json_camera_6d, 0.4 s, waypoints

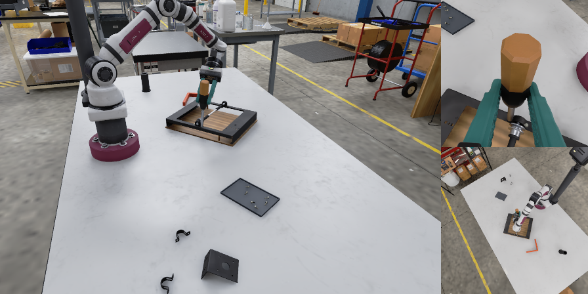R -62 -174 1090, -22 91 -36, -97 -19 11, 30. Camera 575, 1 -86 -52
{"arm": {"position": [-0.062, -0.174, 1.090], "rotation": [-0.034, -0.375, -0.927, -0.975, -0.193, 0.114], "gripper": 0.030}}

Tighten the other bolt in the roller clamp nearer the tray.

{"arm": {"position": [-0.063, -0.170, 1.092], "rotation": [-0.038, -0.378, -0.925, -0.975, -0.187, 0.117], "gripper": 0.000}}
